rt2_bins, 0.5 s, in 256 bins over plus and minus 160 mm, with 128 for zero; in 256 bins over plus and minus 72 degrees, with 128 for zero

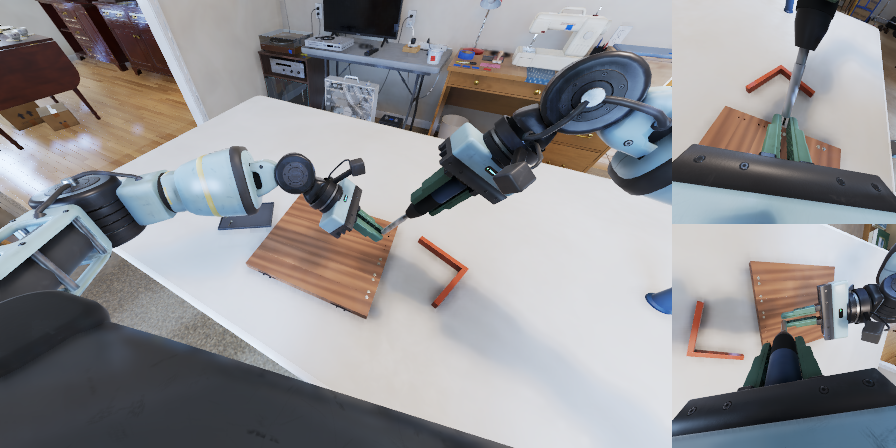R 511 -65 985, 0 50 -87, 0 87 50, 32. L 510 7 877, 0 -79 -61, -100 0 0, 9. Base. Head 14 50. Camera 205 19 1256, 62 16 -77, 24 -97 0

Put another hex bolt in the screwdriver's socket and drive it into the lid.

0 128 128 128 128 128 128 255 128 144 140 128 128 128 233 128 128 128 128 128
